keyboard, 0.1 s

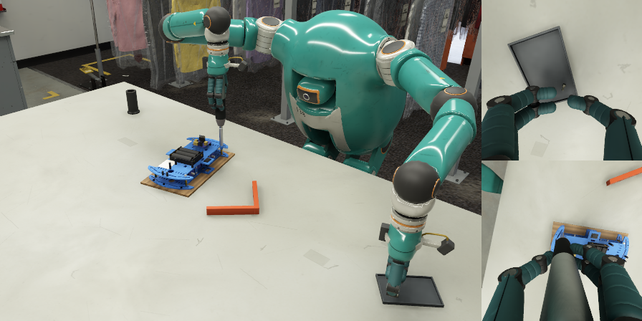R -63 469 1215, 0 100 -1, -25 0 -97, 21, tips 0 -19 145, 12 20 146, -12 18 146. L 294 622 636, 0 100 0, -42 0 -91, 14, tips 0 16 129, 12 -15 131, -12 -15 131. Base. Camera 651, 0 48 88, 100 0 0

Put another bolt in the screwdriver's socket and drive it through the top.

R> f1 x15
